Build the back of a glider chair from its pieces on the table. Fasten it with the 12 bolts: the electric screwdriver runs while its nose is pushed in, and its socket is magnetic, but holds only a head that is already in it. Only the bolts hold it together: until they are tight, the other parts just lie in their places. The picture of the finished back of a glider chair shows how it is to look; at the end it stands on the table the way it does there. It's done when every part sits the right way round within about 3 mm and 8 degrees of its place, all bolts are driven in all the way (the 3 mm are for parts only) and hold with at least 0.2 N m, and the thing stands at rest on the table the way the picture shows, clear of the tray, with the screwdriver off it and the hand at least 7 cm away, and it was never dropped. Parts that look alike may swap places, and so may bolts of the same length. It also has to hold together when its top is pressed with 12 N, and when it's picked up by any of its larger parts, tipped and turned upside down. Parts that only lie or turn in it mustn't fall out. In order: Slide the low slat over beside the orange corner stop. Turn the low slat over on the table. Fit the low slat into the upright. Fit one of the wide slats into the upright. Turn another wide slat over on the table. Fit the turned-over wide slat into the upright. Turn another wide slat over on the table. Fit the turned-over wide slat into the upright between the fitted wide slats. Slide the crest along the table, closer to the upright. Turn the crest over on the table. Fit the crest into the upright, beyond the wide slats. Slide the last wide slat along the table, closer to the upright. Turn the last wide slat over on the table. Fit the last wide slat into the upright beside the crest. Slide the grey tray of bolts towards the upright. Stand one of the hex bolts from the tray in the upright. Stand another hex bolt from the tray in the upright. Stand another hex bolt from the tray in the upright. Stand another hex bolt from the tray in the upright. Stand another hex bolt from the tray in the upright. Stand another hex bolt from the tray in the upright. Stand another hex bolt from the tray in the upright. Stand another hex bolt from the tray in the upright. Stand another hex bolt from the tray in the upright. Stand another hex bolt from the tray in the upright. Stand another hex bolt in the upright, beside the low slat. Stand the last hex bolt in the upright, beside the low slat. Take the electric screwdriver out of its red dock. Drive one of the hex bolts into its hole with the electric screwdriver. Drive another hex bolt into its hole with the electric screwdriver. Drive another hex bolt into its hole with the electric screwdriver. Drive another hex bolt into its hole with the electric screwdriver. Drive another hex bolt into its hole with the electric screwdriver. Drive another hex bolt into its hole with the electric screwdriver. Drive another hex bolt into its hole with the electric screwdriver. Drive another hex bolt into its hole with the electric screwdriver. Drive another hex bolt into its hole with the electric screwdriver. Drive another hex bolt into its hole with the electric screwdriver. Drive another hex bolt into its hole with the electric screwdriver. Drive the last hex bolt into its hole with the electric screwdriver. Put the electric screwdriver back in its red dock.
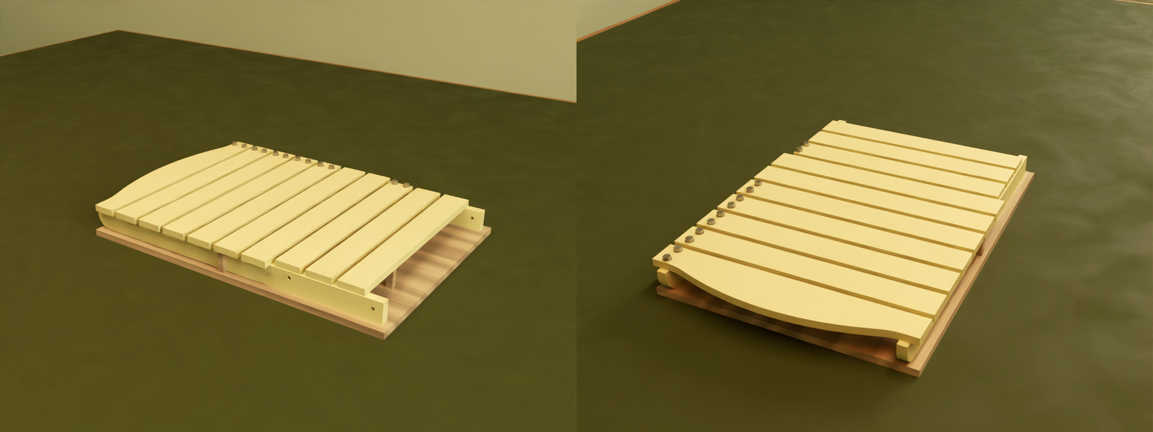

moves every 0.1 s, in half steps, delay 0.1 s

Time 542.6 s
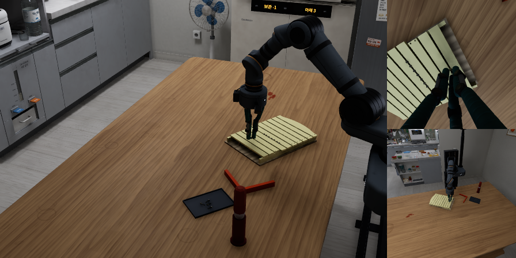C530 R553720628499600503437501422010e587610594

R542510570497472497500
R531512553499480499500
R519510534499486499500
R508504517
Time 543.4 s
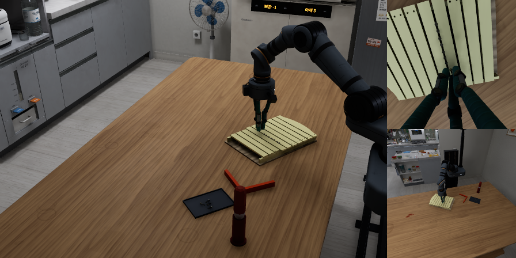C530 R563722645501600498457499410010e593618607

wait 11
R500502500
R501504501
R504506504
R507506507
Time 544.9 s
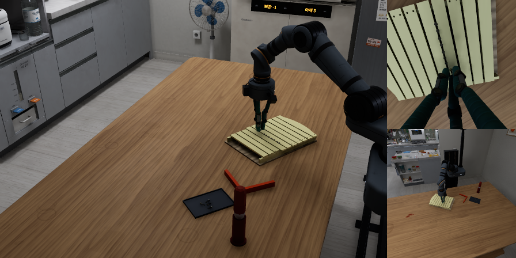C530 R563723645501600499457499410010e593618607

R508508506
R506508503
R503508500
R500508500
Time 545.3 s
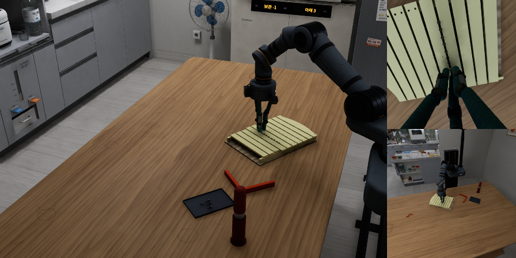C530 R565724647501600499457499410010e594619608

R499508501
R499506501500498500500
R500504500
R500504500
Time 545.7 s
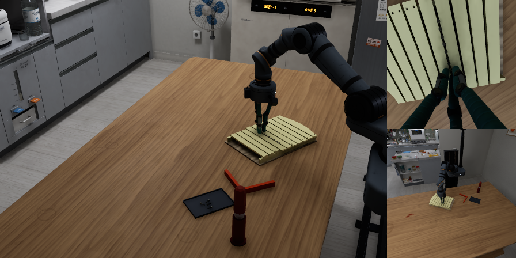C530 R565726647501600499458499409010e594620608

hold
R500500500500500500504
hold
hold
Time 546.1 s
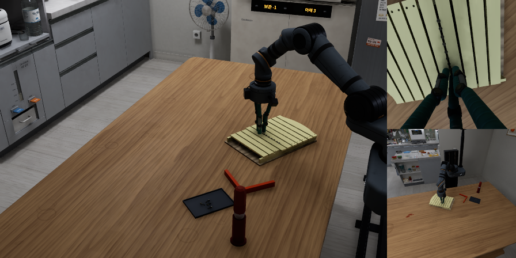C530 R565726647501600499458499409010e594620608

hold
hold
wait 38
R500498500
R500492500
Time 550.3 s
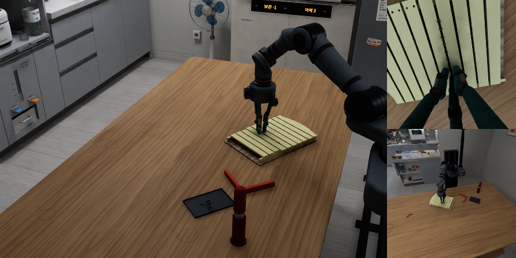C530 R565726647501600499458499409014e594620608

R497484497
R493478490500496500500
R485478473501486501500
R474480453503478503500
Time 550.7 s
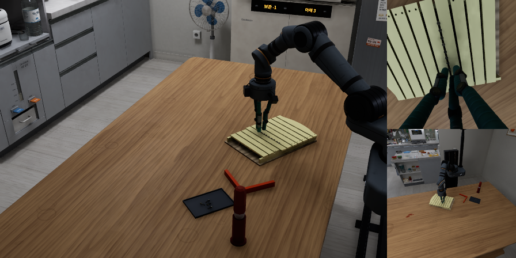C530 R564722645501600499460499408014e594618607

R464488435503470503500
R457494425503464503500
R456498418504462504500
R457498417504464504500
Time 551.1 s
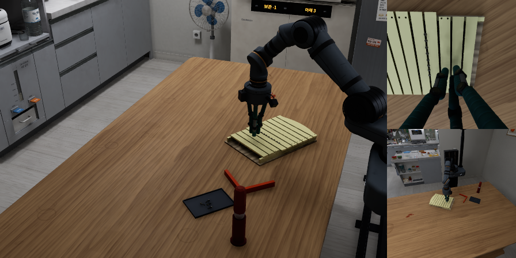C530 R555720631498600501483501401014e591611598

R457498417503462506500
R456498418503462506500
R453498418501462504500
R453498418501462504500
